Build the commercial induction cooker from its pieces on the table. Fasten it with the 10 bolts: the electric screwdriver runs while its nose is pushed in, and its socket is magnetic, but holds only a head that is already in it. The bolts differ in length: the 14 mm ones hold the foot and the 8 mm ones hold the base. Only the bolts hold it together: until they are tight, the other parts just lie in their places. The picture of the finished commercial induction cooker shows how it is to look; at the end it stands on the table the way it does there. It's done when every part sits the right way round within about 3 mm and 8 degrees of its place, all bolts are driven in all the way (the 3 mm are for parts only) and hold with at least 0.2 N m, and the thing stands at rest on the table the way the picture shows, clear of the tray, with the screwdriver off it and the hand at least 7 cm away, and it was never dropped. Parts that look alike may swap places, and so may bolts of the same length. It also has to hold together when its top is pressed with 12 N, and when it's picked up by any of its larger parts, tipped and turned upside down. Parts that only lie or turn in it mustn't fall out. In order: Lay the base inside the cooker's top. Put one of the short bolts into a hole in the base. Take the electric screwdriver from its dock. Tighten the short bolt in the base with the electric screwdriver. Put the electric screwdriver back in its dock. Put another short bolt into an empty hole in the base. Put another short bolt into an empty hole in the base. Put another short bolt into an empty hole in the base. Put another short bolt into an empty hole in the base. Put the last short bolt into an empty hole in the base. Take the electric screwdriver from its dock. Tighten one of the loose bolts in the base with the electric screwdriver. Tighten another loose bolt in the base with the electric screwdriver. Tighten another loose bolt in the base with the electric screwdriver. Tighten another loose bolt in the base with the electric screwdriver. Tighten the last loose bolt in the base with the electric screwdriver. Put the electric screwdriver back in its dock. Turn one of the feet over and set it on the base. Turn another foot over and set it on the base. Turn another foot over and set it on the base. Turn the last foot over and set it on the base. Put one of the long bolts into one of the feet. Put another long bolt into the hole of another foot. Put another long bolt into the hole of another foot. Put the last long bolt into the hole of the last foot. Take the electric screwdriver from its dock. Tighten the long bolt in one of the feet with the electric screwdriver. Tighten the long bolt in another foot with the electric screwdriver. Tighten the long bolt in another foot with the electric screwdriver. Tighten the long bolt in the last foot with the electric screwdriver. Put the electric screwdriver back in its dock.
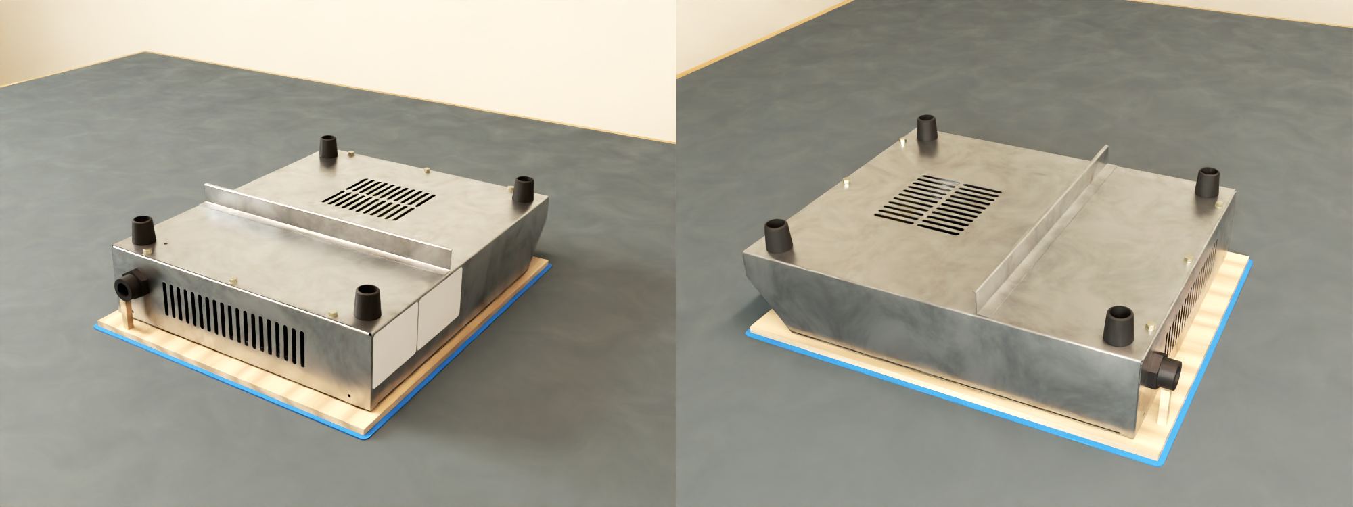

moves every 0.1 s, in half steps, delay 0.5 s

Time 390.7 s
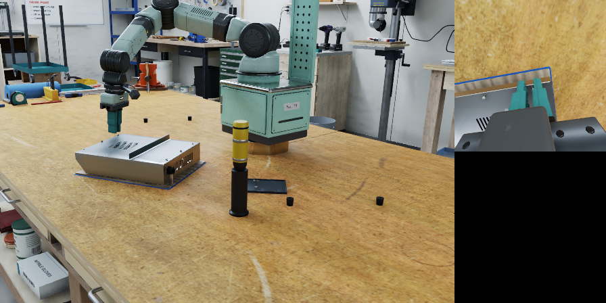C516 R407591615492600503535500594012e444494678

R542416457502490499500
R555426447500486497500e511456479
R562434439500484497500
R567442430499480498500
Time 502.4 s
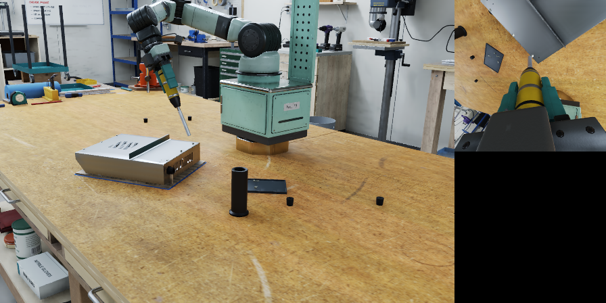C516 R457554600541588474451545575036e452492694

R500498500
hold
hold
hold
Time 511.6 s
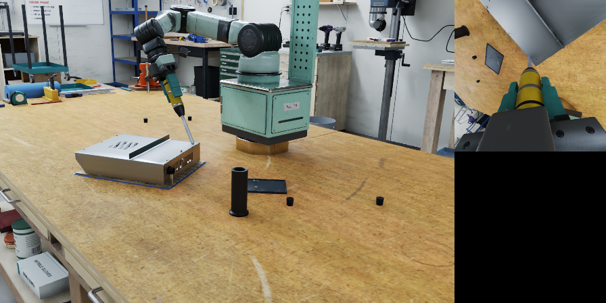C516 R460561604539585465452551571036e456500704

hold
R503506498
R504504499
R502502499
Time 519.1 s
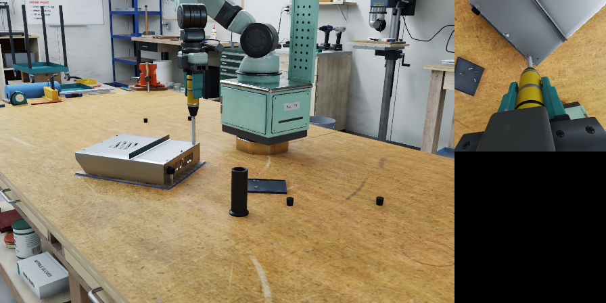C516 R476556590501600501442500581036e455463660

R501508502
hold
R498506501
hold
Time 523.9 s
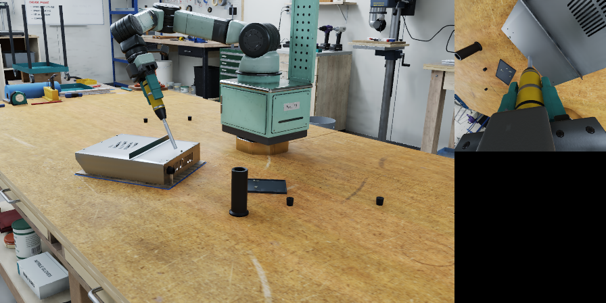C516 R449559582540586469451549572036e443499680

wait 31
R500494500
R500484500
R505472503497502502500
R521460511491506512500
R537460522486508524500
R545478528482510532500
R549500530479510532500
R541520526483508526500
R530528519486506518500
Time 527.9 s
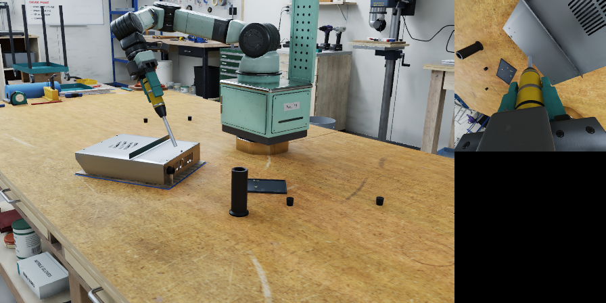C516 R449556582539586468451549572036e444498680

R517526512
R509520505497500502500
hold
hold
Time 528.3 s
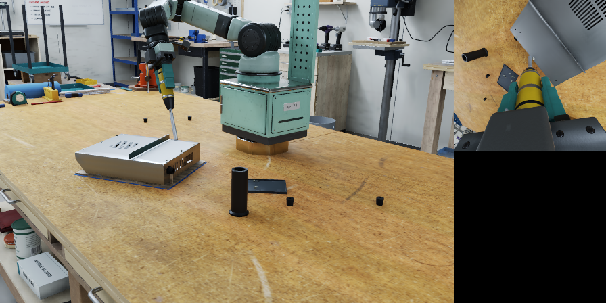C516 R458552587519588456446547570036e453488694

hold
hold
hold
hold
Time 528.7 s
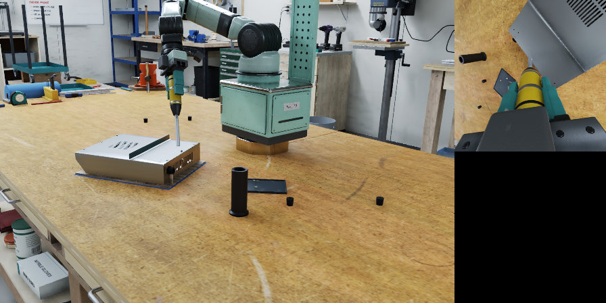C516 R462557590510586450444546569036e457487699

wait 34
R504502502
R506504505
R509504505
R507504502
R506506501
R504506499
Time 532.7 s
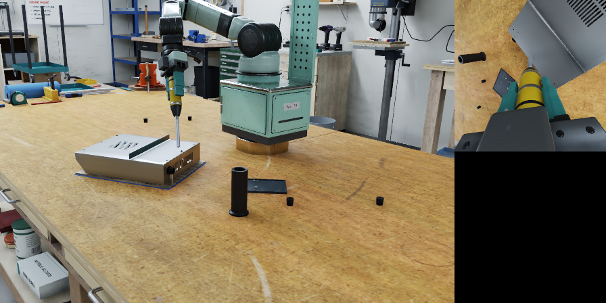C516 R462557590510586450444546569036e457487699

hold
R502502499
hold
R500502500
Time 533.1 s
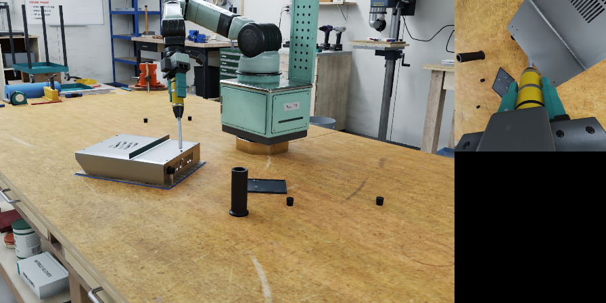C516 R464559591510586450444546569036e457487699

hold
R500500500
R500500500
R500502500
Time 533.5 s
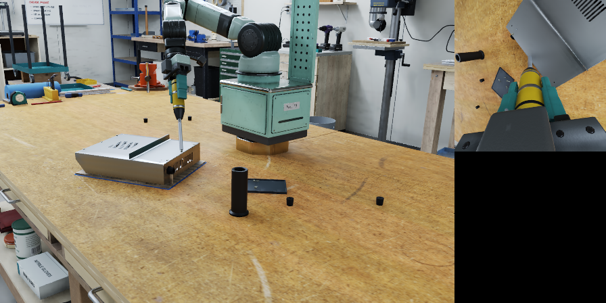C516 R464560591510586450444546569036e457487699

R502502499
R502502499
R502502499
R500504497503500500500
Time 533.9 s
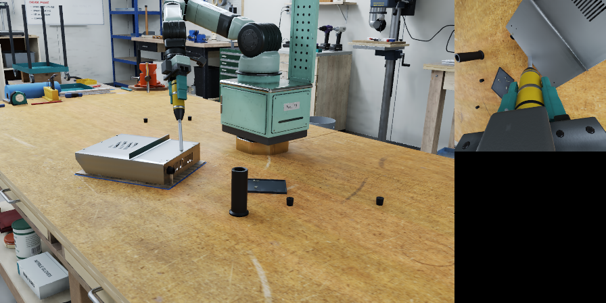C516 R464560591510586450444546569036e456488699

hold
hold
R499504498
hold
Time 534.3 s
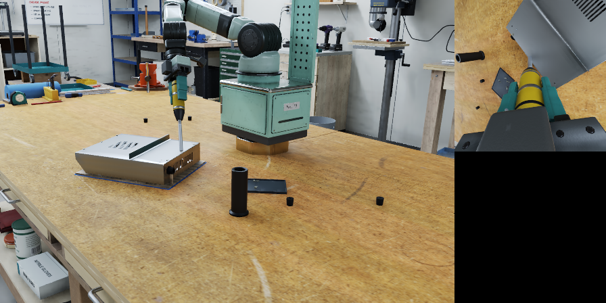C516 R464561590510586449444547568036e456488699

hold
hold
R502502499
hold
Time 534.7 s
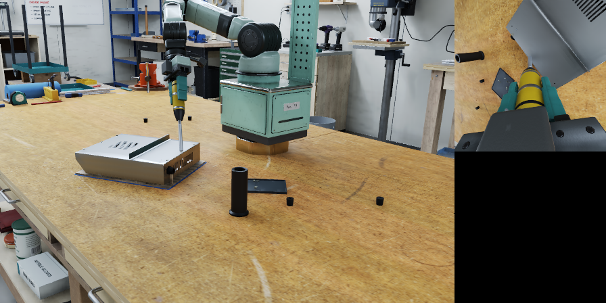C516 R464561590510586450444547568036e456488698

R500500497
R500500497
R500498497
Re497506500
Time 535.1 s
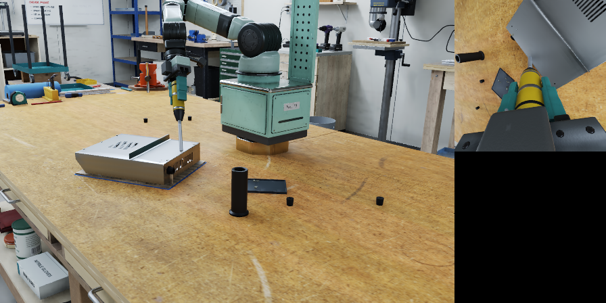C516 R464561590510586450444547568036e456488698

hold
hold
hold
hold
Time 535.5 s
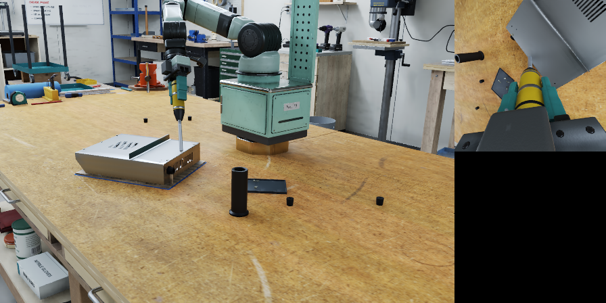C516 R464561590510586450444546569036e456487697

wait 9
R500498497503500500500
R501490489510500503500
R502482480518500504500
R503480475524500504500
R505482471524500504500
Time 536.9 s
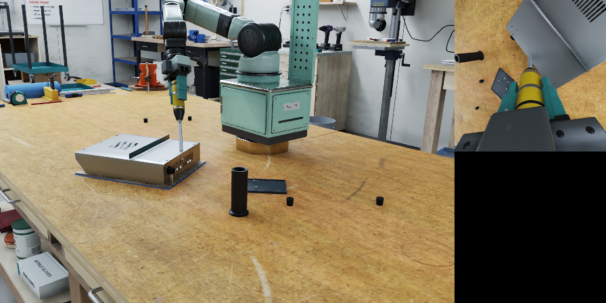C516 R464560590510586450444546569036e456488697

R507488469524500504500
R507490469522500506500
R506494475518500504500
R504496479517500502500
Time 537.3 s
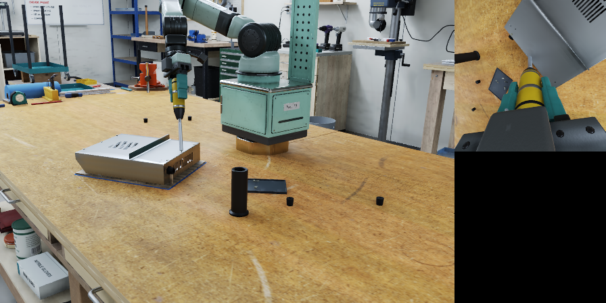C516 R465558587508591458443539573036e454483691

R502496480515500503500
R504496479517500502500
R504496476518500504500
R506498472521500504500
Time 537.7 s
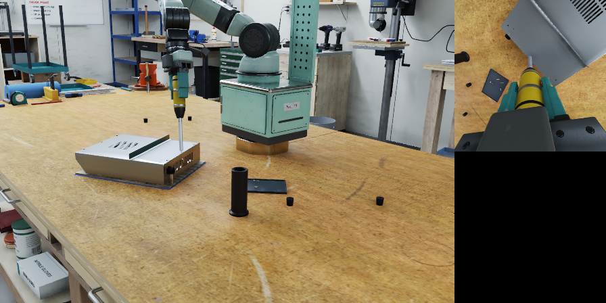C516 R466556581505596474442524578036e451474674

R505498474521500504500
R504500476517500502500
R502502483512500503500
R503502488508500501500
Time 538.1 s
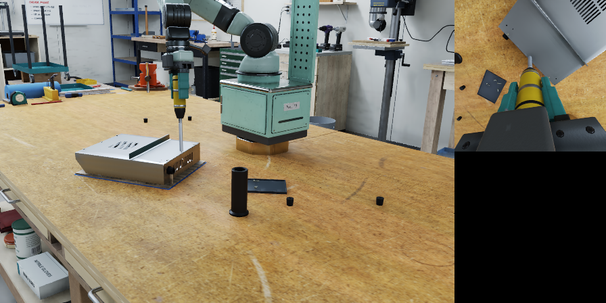C516 R467555576503599485442515580036e450470662

hold
hold
hold
hold
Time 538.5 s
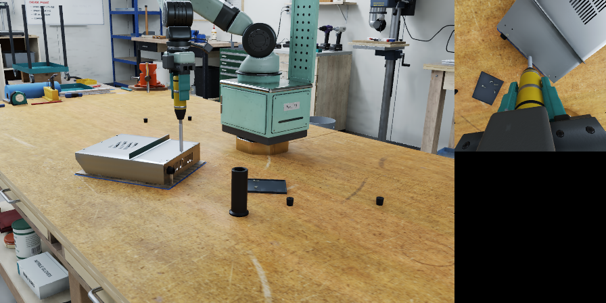C516 R468555571501600498442502581036e450468648

hold
hold
hold
hold
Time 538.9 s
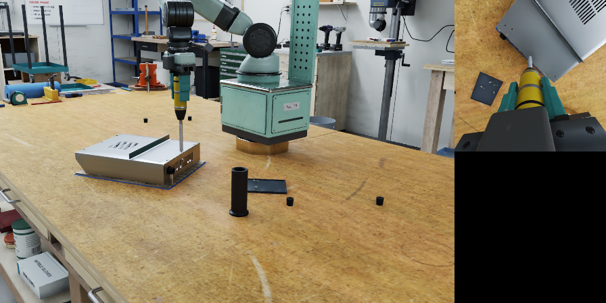C516 R468555570500600500442500581036e451468644

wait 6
R500504500
R500506500
R500508500
R501508502
R501508502
R501508502500500500500
hold
hold
R500506500
hold
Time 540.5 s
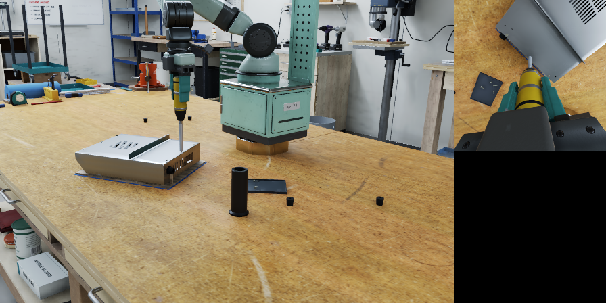C516 R468556570500600500442500581036e450468644

hold
R501506502
hold
hold
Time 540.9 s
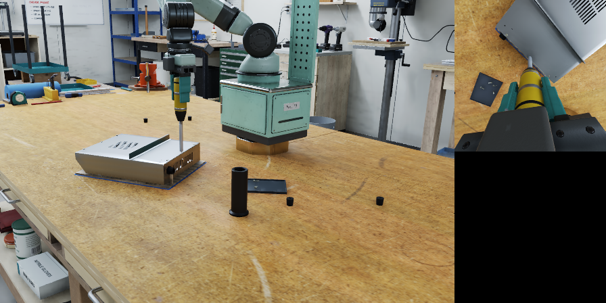C516 R468556570500600500442500581036e450468644

R500506503
hold
hold
R500506500
